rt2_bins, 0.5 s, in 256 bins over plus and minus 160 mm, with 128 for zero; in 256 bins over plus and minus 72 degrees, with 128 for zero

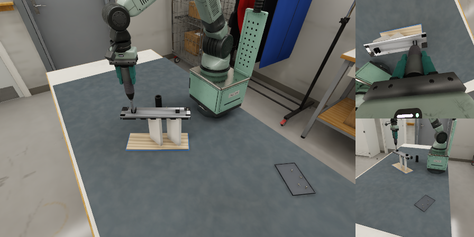R 498 8 1110, 0 0 -100, 84 -54 0, 36. Camera 703 676 1482, -42 -64 -65, -84 55 0

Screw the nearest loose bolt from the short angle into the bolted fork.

0 128 128 145 128 128 128 253
